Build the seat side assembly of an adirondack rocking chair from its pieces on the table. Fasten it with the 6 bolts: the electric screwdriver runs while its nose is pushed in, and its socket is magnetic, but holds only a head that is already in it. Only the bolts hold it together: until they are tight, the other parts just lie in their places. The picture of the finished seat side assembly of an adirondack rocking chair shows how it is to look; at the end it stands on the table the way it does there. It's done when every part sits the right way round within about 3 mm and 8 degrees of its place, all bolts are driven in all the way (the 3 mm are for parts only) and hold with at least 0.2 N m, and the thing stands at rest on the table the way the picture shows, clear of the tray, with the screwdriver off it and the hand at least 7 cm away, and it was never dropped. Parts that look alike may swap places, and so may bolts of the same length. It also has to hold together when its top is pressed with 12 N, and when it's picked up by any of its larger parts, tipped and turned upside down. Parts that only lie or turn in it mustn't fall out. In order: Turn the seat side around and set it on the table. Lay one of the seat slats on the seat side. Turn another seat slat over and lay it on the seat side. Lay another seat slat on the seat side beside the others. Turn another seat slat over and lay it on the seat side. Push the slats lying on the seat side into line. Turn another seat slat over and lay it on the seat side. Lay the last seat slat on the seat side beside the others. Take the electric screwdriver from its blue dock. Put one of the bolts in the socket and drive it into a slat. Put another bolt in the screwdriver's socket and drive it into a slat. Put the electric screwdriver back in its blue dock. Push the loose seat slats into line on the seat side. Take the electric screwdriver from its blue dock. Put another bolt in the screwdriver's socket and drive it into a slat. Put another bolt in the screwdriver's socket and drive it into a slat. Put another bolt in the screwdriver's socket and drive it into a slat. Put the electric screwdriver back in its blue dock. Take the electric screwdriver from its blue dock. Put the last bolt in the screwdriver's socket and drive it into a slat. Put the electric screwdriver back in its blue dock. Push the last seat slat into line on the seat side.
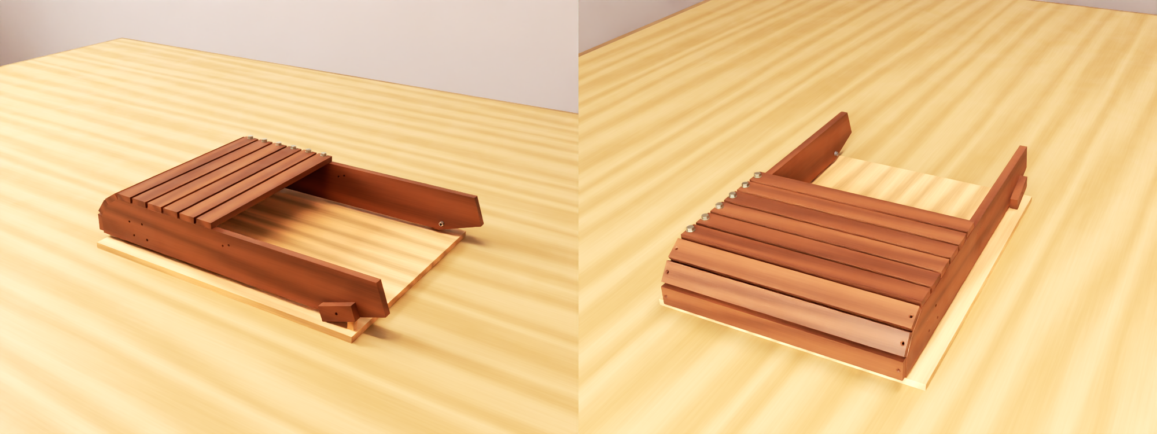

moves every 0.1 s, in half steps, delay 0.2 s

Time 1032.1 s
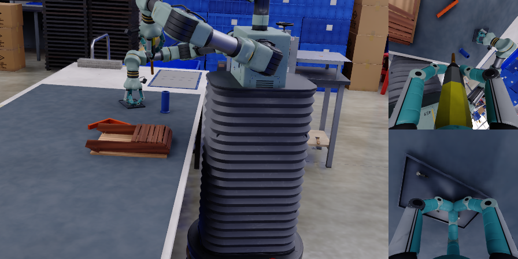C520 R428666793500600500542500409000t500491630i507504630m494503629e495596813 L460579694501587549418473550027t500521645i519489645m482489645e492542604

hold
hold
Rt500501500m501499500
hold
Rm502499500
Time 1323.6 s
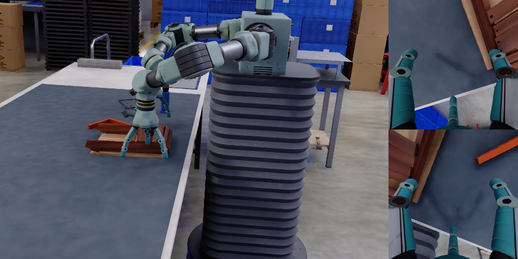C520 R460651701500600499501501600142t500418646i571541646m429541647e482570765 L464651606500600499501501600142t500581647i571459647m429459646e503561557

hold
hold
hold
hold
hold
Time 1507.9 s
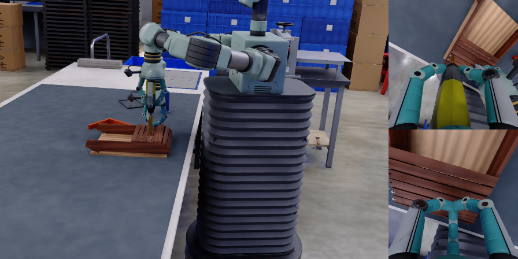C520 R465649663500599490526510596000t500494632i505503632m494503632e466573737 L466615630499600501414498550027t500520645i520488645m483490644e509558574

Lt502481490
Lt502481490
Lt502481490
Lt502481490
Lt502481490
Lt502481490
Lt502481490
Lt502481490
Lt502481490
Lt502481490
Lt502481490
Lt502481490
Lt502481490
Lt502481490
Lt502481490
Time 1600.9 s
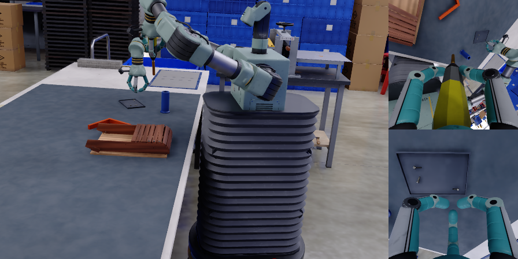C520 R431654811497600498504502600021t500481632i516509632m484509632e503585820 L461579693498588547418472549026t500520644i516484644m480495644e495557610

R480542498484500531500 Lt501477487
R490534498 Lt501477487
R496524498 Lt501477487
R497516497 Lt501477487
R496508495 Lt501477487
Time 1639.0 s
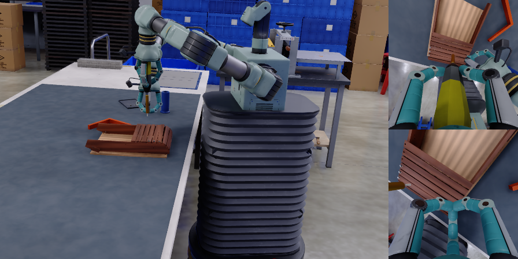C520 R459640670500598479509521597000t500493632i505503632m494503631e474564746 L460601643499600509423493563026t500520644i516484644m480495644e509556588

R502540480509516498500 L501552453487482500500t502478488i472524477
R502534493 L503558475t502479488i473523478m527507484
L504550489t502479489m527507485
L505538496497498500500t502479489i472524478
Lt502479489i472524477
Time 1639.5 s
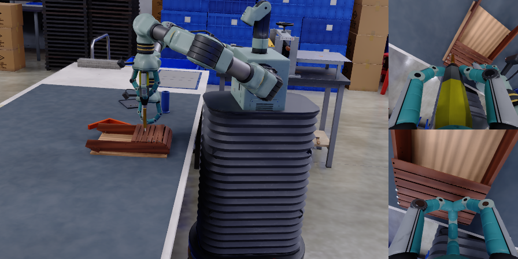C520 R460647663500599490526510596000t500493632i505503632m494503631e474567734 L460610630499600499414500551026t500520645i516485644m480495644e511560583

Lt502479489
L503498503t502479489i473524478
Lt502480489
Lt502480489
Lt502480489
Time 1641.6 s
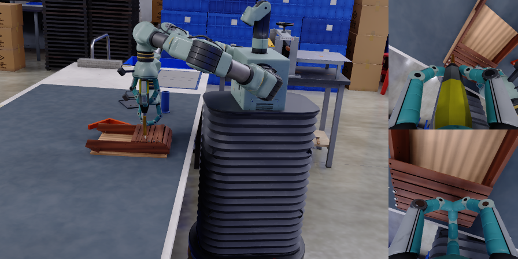C520 R460648663500599490526510596000t500493632i505503632m494503631e474568734 L460615630499600498414500550026t500520644i516485644m480495644e511562582

Lt502479488i471523477
Lt502479488m527508484
Lt502479489
Lt502479488
Lt502479488
Lt502479489m527508485
Lt502479488i471524476
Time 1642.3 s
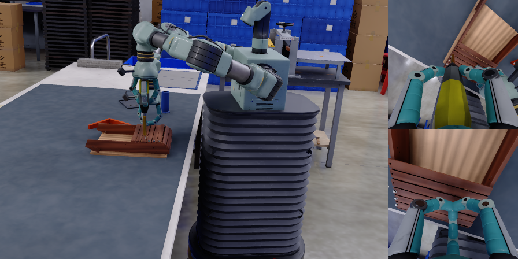C520 R460648663500599490526510596000t500493632i505503632m494503631e474568734 L460615630499600498414500550026t500520644i516484644m480495644e511562582

Lt502479488
Lt502479488i472524477
Lt502479488
Lt502479489i471524477
Lt502479488
Lt502479488
Lt502479488i472524477
Lt502479489
Lt502479489i471524477
Lt502479489
Lt502479488
Lt502479489i472523478
Lt502479488
Lt502479488i472524477
Lt502479488
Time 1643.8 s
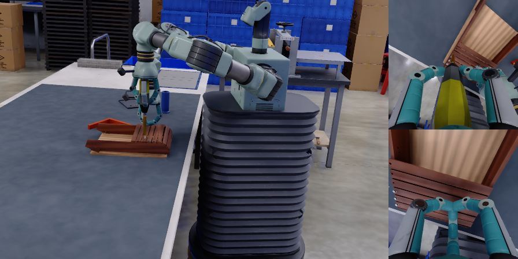C520 R460648663500599490526510596000t500493632i505503632m494503631e474568734 L460615630499600498414500550026t500520644i516484644m480495644e511562582

Lt502479489i471524477
Lt502479489
Lt502479488
Lt502479488i472523477
Lt502479488
Lt502479488i471524477
Lt502479488i471524476
Lt502479488
Lt502479488i471524477
Lt502479488
Lt502479488
Lt502479488
Lt502479488
Lt502479488
Lt502479488
Lt502479488
Lt502479488
Lt502479488
Lt502479488
Lt502479488
Lt502479488
Lt502479488
Lt502479488
Lt502479488
Lt502479488
Lt502479488
Lt502479488
Lt502479488
Lt502479488
Lt502479488
Lt502479488
Lt502479488
Lt502479488
Lt502479488
Lt502479488
Lt502479488
Lt502479488
Lt502479488
Lt502479488
Lt502479488
Lt502479488
Lt502479488
Lt502479488
Lt502479488
Lt502479488
Lt502479488
Lt502479488
Lt502479488
Lt502479488
Lt502479488
Lt502479488
Lt502479488
Lt502479488
Lt502479488
Lt502479488
Lt502479488
Lt502479488
Lt502479488
Lt502479488
Lt502479488
Lt502479488
Lt502479488
Lt502479488
Lt502479488
Lt502479488
Lt502479488
Lt502479488
Lt502479488
Lt502479488
Lt502479488
Lt502479488
Lt502479488
Lt502479488
Lt502479488
Lt502479488
Lt502479488
Lt502479488
Lt502479488m526508485
L501496502t502479488
L501500502t502479488
L498502501t502479488i471524476
L498506504t502478488
L498506504t502478488
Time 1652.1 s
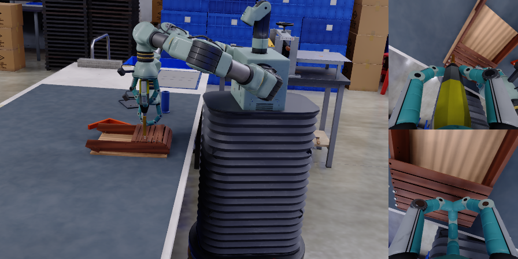C520 R460648663500599490526510596000t500493632i505503632m494503631e474568734 L460615629499600498414500550026t500520644i516484644m480495644e511562582

Lt502478488
L503502503t502479488i471523477
L503500503t502479488
Lt502479488i471524477
L503498503t502479488i471524476
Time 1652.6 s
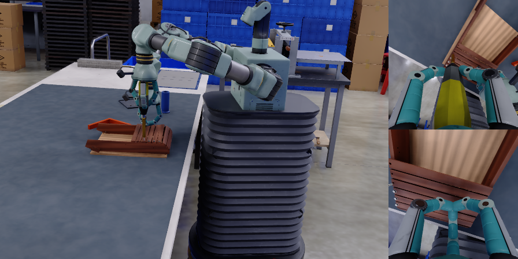C520 R460648663500599490526510596000t500493632i505503632m494503631e474568734 L459617630499600498414500550026t500520644i516484644m480495644e510563582

L503498500t502479488
L503498500t502479488
L503498500t502478488
L504500502t502478488
Lt502478488
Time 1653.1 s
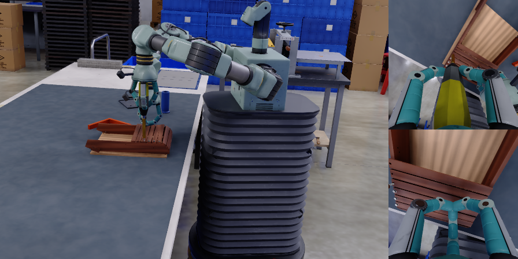C520 R460648663500599490526510596000t500493632i505503632m494503631e474568734 L459617629499600498414500550026t500520644i516484644m480496644e510563582

L501494502t502479488i471524477
L501494502t502479488i472524477
Lt502479488
Lt502478488i471524476m527507485
Lt502478488
Lt502479488
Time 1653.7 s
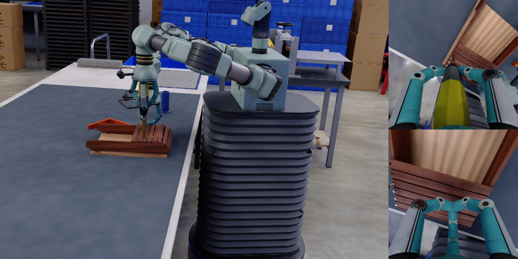C520 R460648663500599490526510596000t500493632i505503632m494503631e474568734 L459617629499600498414500550026t500520644i516484644m480495644e510563582

L504496502t502479488i472524477
Lt502479488
L501498502t502479488i471524476
L501498502t502478488
Lt502478488
Lt502478487
Lt502478488i472524477
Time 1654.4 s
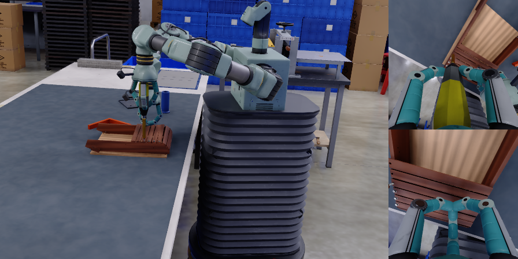C520 R460648663500599489526510596000t500493632i505503632m494503631e474568734 L459617629499600498414500550026t500520644i516484644m480495644e510563582

Lt502479488
Lt502478488
Lt502478488
Lt502478488i471524476
Lt502478488i471524477
Lt502479488i472524477
L503496503t502479488
L503492503t502479488
L504488505t502478488i471525476
L504482505t502478487
L505480506t502478488
L503482507t502478488i472524477
L502486506t502478488
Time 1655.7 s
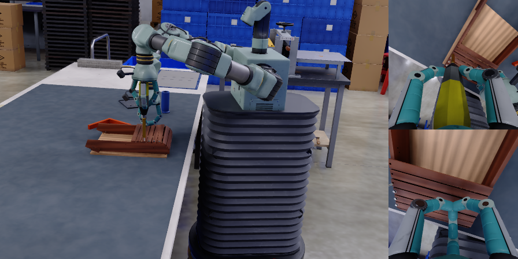C520 R460648662500599490526510596000t500493632i505503632m494503631e474568734 L459616630499600498414500550026t500520644i516484644m480495644e510562582

Lt502478488
L503492503t502479488
Lt502479488
Lt502479488
Lt502478488i471525476
Lt502478488
Lt502478488
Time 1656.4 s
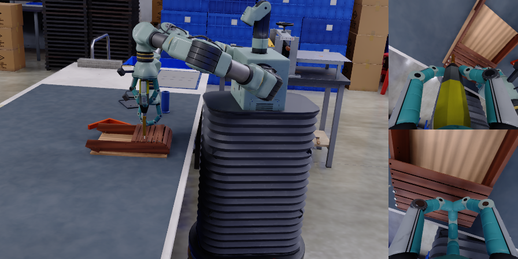C520 R460648663500599490526510596000t500493632i505503632m494503631e474568734 L460615630499600498414500550026t500520644i516484644m480495644e510562583

Lt502478488i472524477
Lt502478488
Lt502479488
Lt502479488
Lt502479488
Lt502478488i471525476
Lt502478488
Lt502478488
Lt502478488i472524477
Lt502479488
Lt502479488m527507486
Lt502479488i471525476
Lt502478488
Lt502478488m527507485
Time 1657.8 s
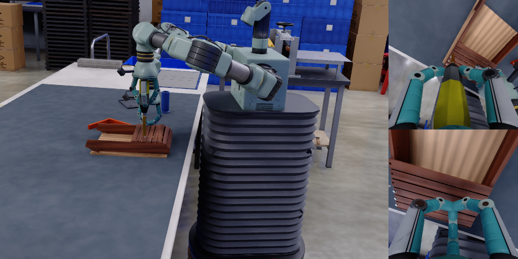C520 R460648663500599490526510596000t500493632i505503632m494503631e474568734 L460615630499600498414500550026t500520644i516484644m480495644e510562583

Lt502479488i472524477
Lt502479488i473524478
Lt502479488
Lt502479488i472524477
Lt502479489
Lt502479488
Lt502479488
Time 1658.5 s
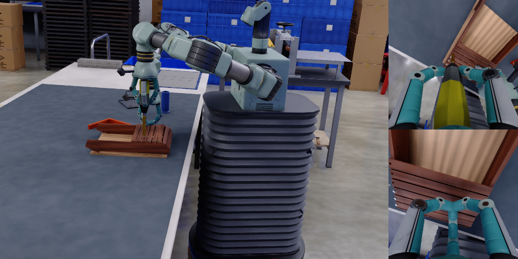C520 R460648663500599490526510596000t500493632i505503632m494503631e474568734 L460615630499600498414500550026t500520644i516484644m480495644e510562583

Lt502479488
Lt502479488
Lt502479488
Lt502479488
Lt502479488
Lt502479488
Lt502479488
Lt502479488
Lt502479488
Lt502479488
Lt502479488
Lt502479488
Lt502479488
Lt502479488
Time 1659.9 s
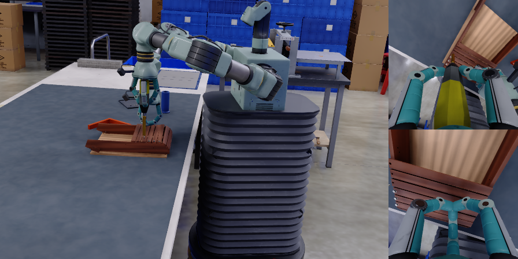C520 R460648663500599490526510596000t500493632i505503632m494503631e474568734 L460615630499600498414500550026t500520644i516484644m480495644e510562583

Lt502479488
Lt502479488
Lt502479488
Lt502479488
Lt502479488
Lt502479488
Lt502479488
Lt502479488
Lt502479488
Lt502479488
Lt502479488
Lt502479488
Lt502479488
Lt502479488
Lt502479488
Lt502479488
Lt502479488
Lt502479488
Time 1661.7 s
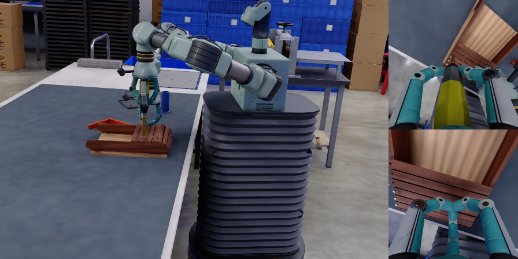C520 R460648663500599490526510596000t500493632i505503632m494503631e474568734 L460615630499600498414500550026t500520644i516484644m480495644e510562583

Lt502479488
Lt502479488
Lt502479488
Lt502479488
Lt502479488
Lt502479488
Lt502479488
Lt502479488
Lt502479488
Lt502479488
Lt502479489
Lt502479489
Lt502479489
Lt502479489i473524478
Lt502479488
Lt502479488
Lt502479489
Lt502479489
Lt502479489
Lt502479489
Lt502479488
Lt502480488m526507485
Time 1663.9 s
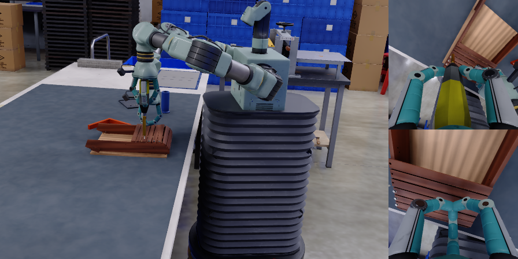C520 R460648663500599490526510596000t500493632i505503632m494503631e474568734 L460615630499600498414500550026t500520644i516484644m480495644e510562583

Lt502480489
Lt502479489
Lt502479488i470525475m527507484
Lt502478488
Lt502478488i471525476
Lt502478488
Lt502478488i472524477
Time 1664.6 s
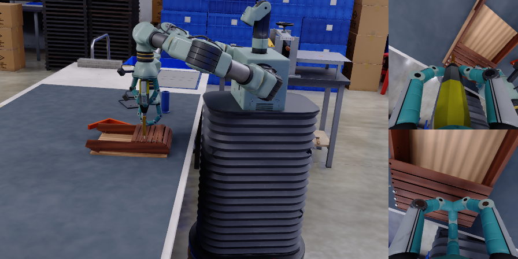C520 R460648663500599490526510596000t500493632i505503632m494503631e474568734 L460615630499600498414500550026t500520644i516484644m480495644e510562583

Lt502478488
Lt502478488
Lt502479488i471525476
Lt502479488
Lt502478488
Lt502478488
Lt502478488m527508484
Lt502478488i471524477
Lt502478488
Lt502478488
Lt502479488i471525476m527507485
Lt502479488
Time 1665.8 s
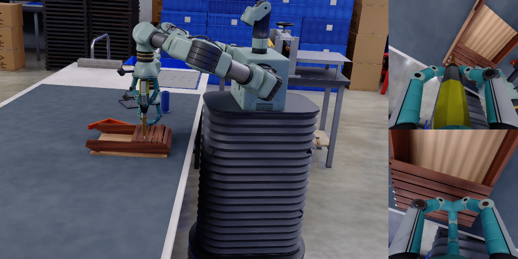C520 R460648663500599490526510596000t500493632i505503632m494503631e474568734 L460615630499600498414500550026t500520644i516484644m480495644e510562583

Lt502479488
Lt502478488
Lt502478488
Lt502478488
Lt502479488
Lt502479488i472524477
Lt502479488i471524476
Lt502478488
Lt502478488i470525475
Lt502478488i471525476
Lt502479488
Lt502479488i472524477
Lt502479488i471524476
Lt502478488
Lt502478488i470525475
Lt502478488
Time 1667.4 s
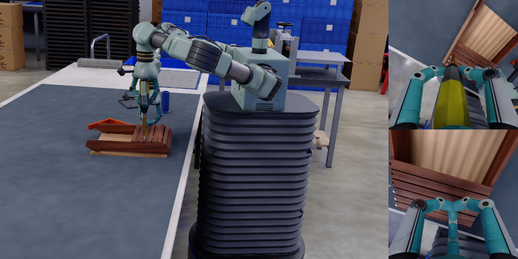C520 R460648663500599490526510596000t500493632i505503632m494503631e474568734 L460615630499600498414500550026t500520644i516484644m480495644e510562583

Lt502479488i471524476
Lt502479488i472524477
Lt502479488i471524476
Lt502478488i470525475
Lt502478488
Lt502478488i471525476
Lt502479488i472524477
Lt502479488
Lt502479488i471524476
Lt502479488i470525475
Lt502478488m527508484
Lt502478488
Lt502478488i471524476
Lt502478488
Lt502479488
Lt502479488
Lt502479488m527507485
Lt502478488i470525475
Lt502478488
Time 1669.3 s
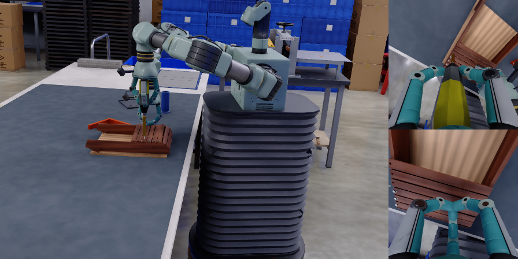C520 R460648663500599490526510596000t500493632i505503632m494503631e474568734 L460615630499600498414500550026t500520644i516484644m480495644e510562583

Lt502478488i471525476
Lt502479488
Lt502479489i472524477
Lt502479488i471524476
Lt502479488
Lt502479489
Lt502479488
Lt502478488i470525475
Lt502479488i471525476
Lt502479488
Lt502479488i471524476
Lt502479488
Lt502478488
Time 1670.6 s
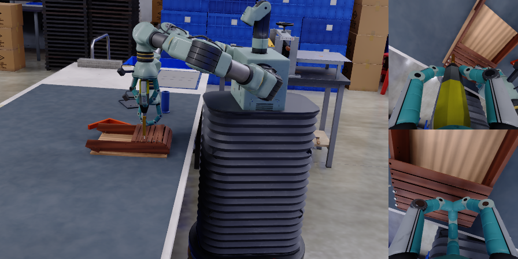C520 R460648663500599490526510596000t500493632i505503632m494503631e474568734 L460615630499600498414500550026t500520644i516484644m480495644e510562583

Lt502478488i470525475m527508484
Lt502478488
Lt502479488i471524476
Lt502479488
Lt502479488
Lt502478488i470525475
Lt502478488
Lt502478488
Lt502479488i471524476
Lt502479488
Lt502479488m527507485
Lt502478488i470525475
Lt502478488
Lt502478488
Lt502479488i471524476
Lt502479489i472524477
Lt502479488i471524476
Lt502479488i471525475
Lt502479488
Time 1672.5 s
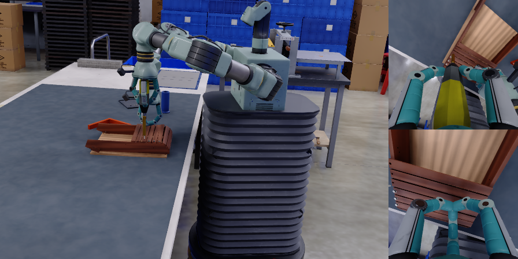C520 R460648663500599490526510596000t500493632i505503632m494503631e474568734 L460615630499600498414500550026t500520644i516484644m480495644e510562583

Lt502479488
Lt502478488
Lt502478488m527508484
Lt502478488
Lt502479488i471524476
Lt502479488
Lt502479488
Lt502478488i470525475
Lt502478488
Lt502478488
Lt502479488i471524476
Lt502479488
Lt502479488m527507485
Lt502479488i470525475
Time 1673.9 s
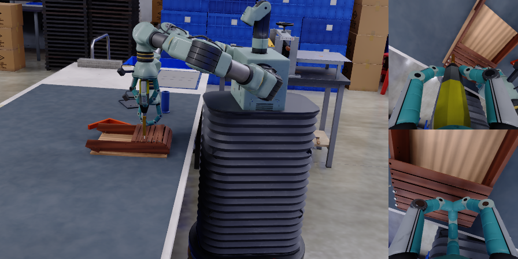C520 R460648663500599490526510596000t500493632i505503632m494503631e474568734 L460615630499600498414500550026t500520644i516484644m480495644e510562583

Lt502478488
Lt502478488
Lt502479488i471524476
Lt502479488
Lt502479488
Lt502479488i470525475
Lt502479488
Lt502479488
Lt502478488
Lt502478488
Lt502479488i471524476
L501496502t502479488
L501498502t502479488
L500502500t502479488i470525475
L500504500t502479488
L499506498t502479488
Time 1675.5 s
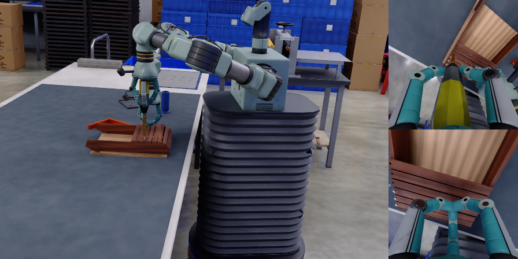C520 R460648663500599490526510596000t500493632i505503632m494503631e474568734 L459615630499600498414500550026t500520644i516484644m480495644e510562583

L500506500t502479488
L500504500t502479488
L501502502t502479488
Lt502479488
L503498500t502479488
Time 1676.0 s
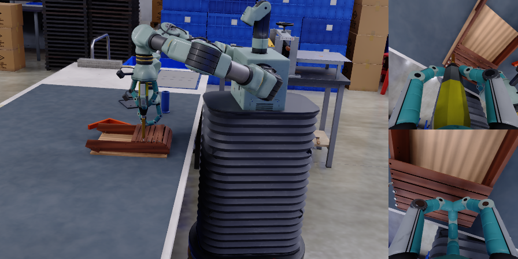C520 R460648663500599490526510596000t500493632i505503632m494503631e474568734 L459617629499600498414500550026t500520644i516484644m480495644e510563582

Lt502479488
Lt502479488
L503498503t502479488
Lt502479488
L504498505t502479488
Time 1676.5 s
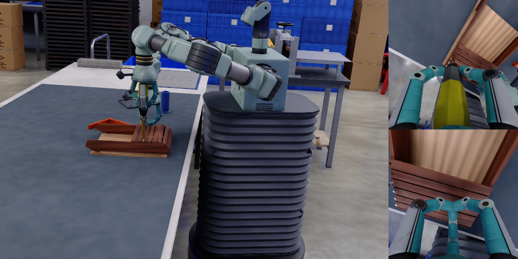C520 R460648663500599490526510596000t500493632i505503632m494503631e474568734 L459618629499600498414500550026t500520644i516484644m480495644e510563582

L503498503t502479488
L503500503t502479488
L503502503t502479488
Lt502479488
L503500503t502479488
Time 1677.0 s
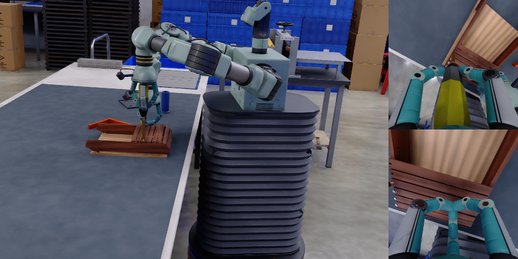C520 R460648663500599490526510596000t500493632i505503632m494503631e474568734 L459619629499600498414500550026t500520644i516484644m480495644e510564582

L501498502t502479488
L503498500t502479489i471524476m527508485
L503500500t502479488
L501496502t502479489
Lt502479489
Lt502479488
Lt502479488i471525475
Lt502479488
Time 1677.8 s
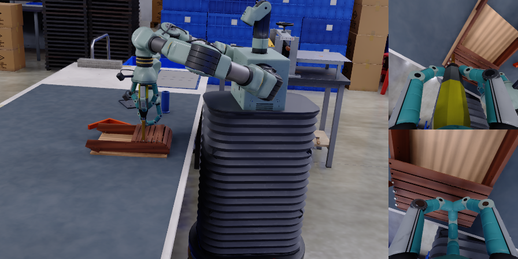C520 R460648663500599490526510596000t500493632i505503632m494503631e474568734 L459619629499600498414500550026t500520644i516484644m480495644e510564582

Lt502479489
Lt502478488
L504496502t502479488
Lt502479488i471524476
Lt502479488
Lt502479488i470525475
Lt502479489
Lt502479488
Lt502479488i471524475
Lt502479489i471524476
Lt502479488i471525475
Lt502479488
Lt502479488
Lt502479488
Lt502478488i470525475
Lt502478488
Lt502479488
Lt502479488i471524476
Lt502479488
